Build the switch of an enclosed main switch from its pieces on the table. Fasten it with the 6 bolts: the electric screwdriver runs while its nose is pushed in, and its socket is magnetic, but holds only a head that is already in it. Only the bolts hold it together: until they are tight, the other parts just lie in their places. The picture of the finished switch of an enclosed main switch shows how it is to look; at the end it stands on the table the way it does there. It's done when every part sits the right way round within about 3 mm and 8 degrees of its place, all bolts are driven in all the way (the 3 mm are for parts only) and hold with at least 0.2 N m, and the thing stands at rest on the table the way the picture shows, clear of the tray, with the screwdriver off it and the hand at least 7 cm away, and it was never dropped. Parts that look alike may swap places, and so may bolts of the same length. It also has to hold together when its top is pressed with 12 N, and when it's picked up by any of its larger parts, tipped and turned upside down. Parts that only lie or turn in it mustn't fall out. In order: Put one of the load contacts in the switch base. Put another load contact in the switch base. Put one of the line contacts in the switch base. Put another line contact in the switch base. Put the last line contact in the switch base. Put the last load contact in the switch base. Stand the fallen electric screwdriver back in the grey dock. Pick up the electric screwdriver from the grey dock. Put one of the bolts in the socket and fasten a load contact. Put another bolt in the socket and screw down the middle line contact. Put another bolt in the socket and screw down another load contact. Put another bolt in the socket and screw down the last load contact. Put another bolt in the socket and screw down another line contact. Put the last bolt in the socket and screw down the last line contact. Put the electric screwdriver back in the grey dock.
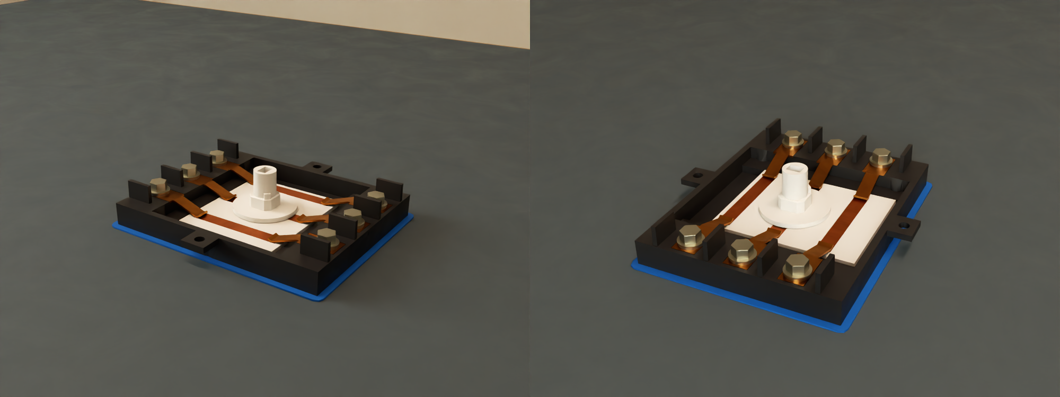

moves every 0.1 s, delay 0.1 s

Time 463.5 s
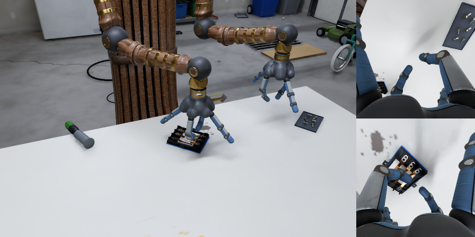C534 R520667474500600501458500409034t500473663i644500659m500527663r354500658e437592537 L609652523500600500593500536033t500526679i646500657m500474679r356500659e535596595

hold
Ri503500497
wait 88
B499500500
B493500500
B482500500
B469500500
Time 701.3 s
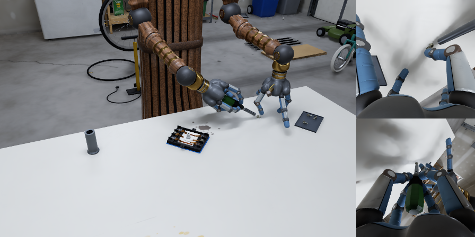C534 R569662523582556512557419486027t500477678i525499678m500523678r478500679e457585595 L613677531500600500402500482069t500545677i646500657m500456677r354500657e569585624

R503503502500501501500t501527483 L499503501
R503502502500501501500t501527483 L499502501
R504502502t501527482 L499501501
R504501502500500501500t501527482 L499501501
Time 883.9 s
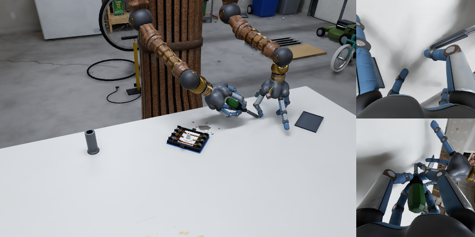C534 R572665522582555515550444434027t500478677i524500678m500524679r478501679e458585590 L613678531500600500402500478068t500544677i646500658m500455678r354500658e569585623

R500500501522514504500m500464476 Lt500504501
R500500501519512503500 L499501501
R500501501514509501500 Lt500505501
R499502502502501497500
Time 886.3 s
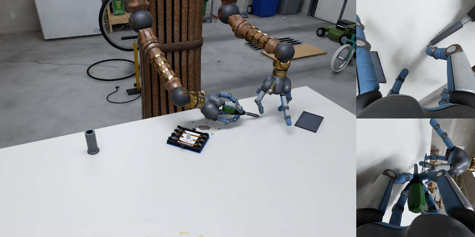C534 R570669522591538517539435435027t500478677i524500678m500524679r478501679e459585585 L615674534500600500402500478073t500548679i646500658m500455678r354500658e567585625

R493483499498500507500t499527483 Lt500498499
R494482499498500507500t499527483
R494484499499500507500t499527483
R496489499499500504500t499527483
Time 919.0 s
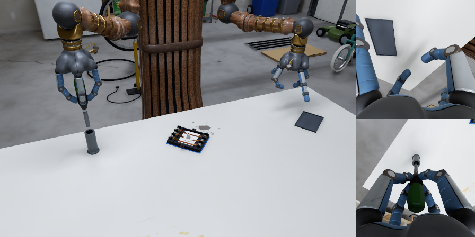C534 R416622468499600497537498407027t500477677i524500678m500523678r478500679e449583564 L634652546500600500402500478046t500533663i646500658m500467663r354500657e567585627

Rt499526483
Rt499526483
Rt499526483
Rt499526483
Rt499526483
Rt499526483
Rt499526483
Rt499526483
Rt499526483
Rt499526483
Rt499526483m500462473
Rt499526483
Rt499526483
Rt499526483i464501476
Rt499526483
Rt499526483
Rt499526483
Rt499526483
Rt499526483m499462473
Rt499526483
Rt499526483
Rt499526483
R500500502t499526483
R501503502t499526483
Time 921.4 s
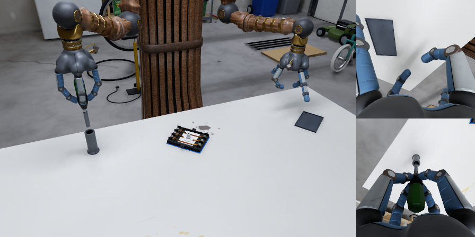C534 R416622468499600497537498407027t500477677i524500678m500523678r478500679e449583565 L634652546500600500402500478046t500533663i646500658m500467663r354500657e567585627

R501507501500500501500t499526483
R502512501t499526483
R501516501t499526483
R500517501t499526483
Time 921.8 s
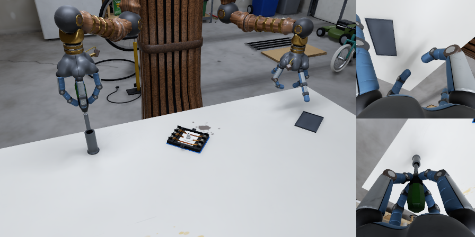C534 R417627468498600497537498407027t500477677i524500678m500523678r478500679e449584566 L634652546500600500402500478046t500533663i646500658m500467663r354500657e567585627

R500519501t499526483
R501523502t499526483
R501525502t499526483
R501525501t499526483
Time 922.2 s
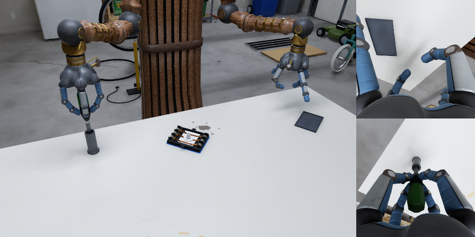C534 R417638468498600497537498407027t500477677i524500678m500523678r478500679e450584568 L634652546500600500402500478046t500533663i646500658m500467663r354500657e567585627

R501522501t499526483
R500518502499500501500t499526483
R500512502t499526483
R500507502t499526483
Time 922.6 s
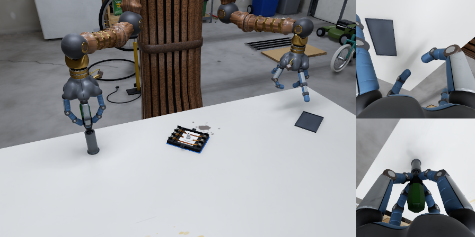C534 R417648468497600497537498407027t500477677i524500678m500523678r478500679e450584569 L634652546500600500402500478046t500533663i646500658m500467663r354500657e567585627

R500504501t499526483
R500502501t499526483
R500501501t499526483
R500500502t499526483
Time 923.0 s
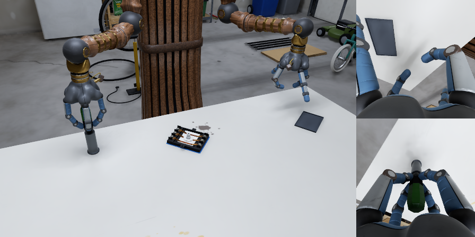C534 R417651467497600497537498407027t500477677i524500678m500523678r478500679e450584570 L634652547500600500402500478046t500533663i646500658m500467663r354500657e567585627

Rt499526483
R500499502t499526484
Rt499526484
Rt499526483
Rt499526483
Rt499526483
Rt499526484
Rt499526484
Rt499526483
Rt499526483
Rt499526483
Rt499526484
Rt499526484m500462473
Rt499526484
Rt499526483
R500500502t499521487i470501482m500468479r531499480
Rt500508496i488500495m500487494r513500494
Rt500499500i501500500m499500500r499500500
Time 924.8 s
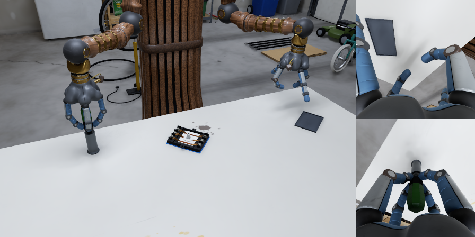C534 R417651467497600496537498407027t500477677i525500678m501524678r478501679e450584570 L634652546500600500402500478046t500533663i646500658m500467663r354500657e567585627

Rt500499500m500501500
Rt500498499i501500499m500501499r499500499
R500500502t500498499i501500499m500501499r499500499
Rt500498499i502500499m500501499r498499499
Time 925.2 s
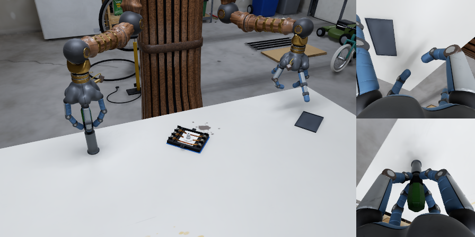C534 R417651468497600496537498407032t500475677i527500678m501527679r476501679e450584570 L634652547500600500402500478046t500533663i646500658m500467663r354500657e567585627

Rm500501500r498499500
Rt500498501i503500500m500503500r497499500
Rt500492501i509500501m499510500r489500500
R500498501t500489501i509500501m499513500r488500500
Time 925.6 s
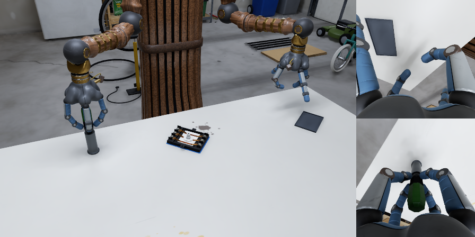C534 R417651468497600497537498407037t500473677i530500678m501529678r473500678e450584570 L634652547500600500402500478046t500533663i646500658m500467663r354500657e567585627

Rt500491501m500509500
Rt500495501
hold
Rt500497500i503500500m500502500r497500500
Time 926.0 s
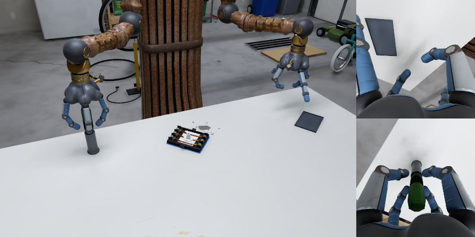C534 R417651468497600497537498407057t500462679i538500679m500539678r462500678e450584570 L634652547500600500402500478046t500533663i646500658m500467663r354500657e567585627

Rt500494500i506500500m500505500r494500500
R500498501t500497500i503500500m500502500r497500500
R500492501t500494500i507500500m500506500r493500500
R500484501t500498500i503500500m500503500r497500500
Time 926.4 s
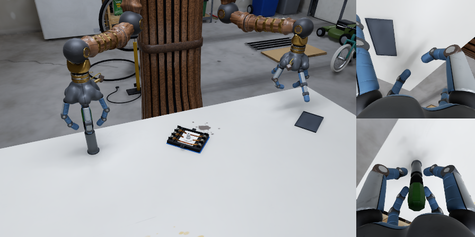C534 R417650468497600497537498407065t500457679i542500679m500542678r458500678e450584570 L634652546500600500402500478046t500533663i646500658m500467663r354500657e567585627

R501473501t500492500i508500500m500508500r492500500
R501464502t500498500i503500500m500502500r498500500
R500458501t500493500i507500500m500507500r493500500
R499457500t500498500i503500500m500502500r497500500
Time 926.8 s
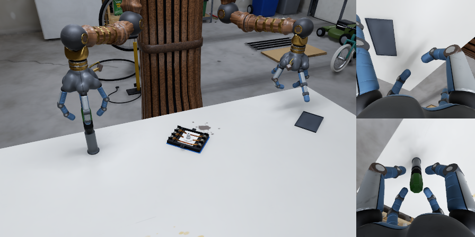C534 R417635468497600496537497407077t500452679i548500679m500548679r452500679e450584569 L634652547500600500402500478046t500533663i646500658m500467663r354500657e567585627

R500464500t500494500i506500500m500507500r493500500
R500473500t500496500
R500484500
R501493501i502500500
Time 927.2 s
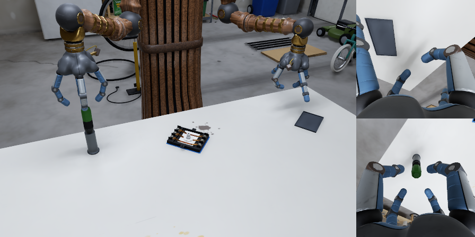C534 R417623468497600496537498407089t500446679i554500679m500554679r446500679e449583565 L634652546500600500402500478046t500533663i646500658m500467663r354500657e567585627

hold
hold
hold
hold
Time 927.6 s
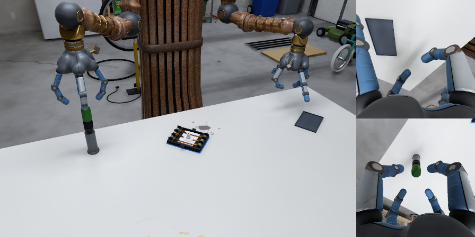C534 R417622468497600497537498407090t500446679i555500679m500555679r445500679e449583565 L634652547500600500402500478046t500533663i646500658m500467663r354500657e567585627

hold
hold
hold
hold
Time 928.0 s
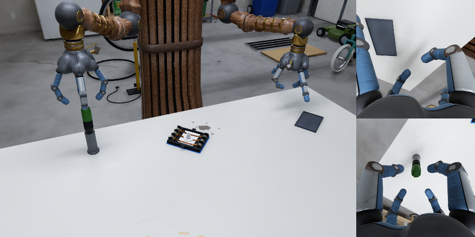C534 R417622468497600497537498407090t500446679i555500679m500555679r445500679e449583565 L634652547500600500402500478046t500533663i646500658m500467663r354500657e567585627

done
